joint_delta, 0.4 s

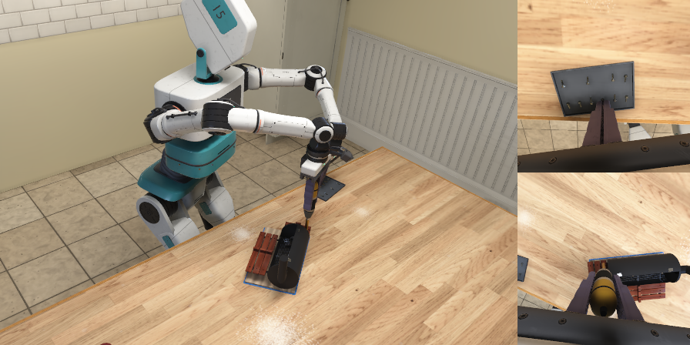R joints 120 18 -125 72 -54 79 41, 548 -139 186, 0 -1 -100, 0 -100 1, 36. L joints 93 39 -108 92 -81 81 42, 450 212 17, -17 3 -98, -16 -99 0, 2. Torso joints 286. Base. Camera 935 -1310 1094, -37 75 -55, 88 48 6

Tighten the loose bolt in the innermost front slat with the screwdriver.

R501501501500501501501490 L499500499500499498500499 B500500500
